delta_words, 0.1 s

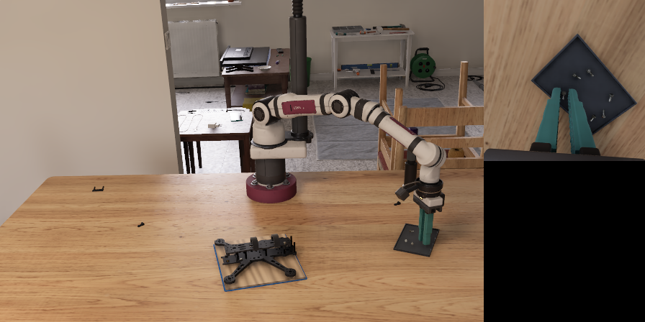R 451 803 1315, 0 100 0, -23 0 97, 11. Camera 830, -2 38 92, 100 6 0

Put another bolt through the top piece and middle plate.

R left 1 down 6 near 1
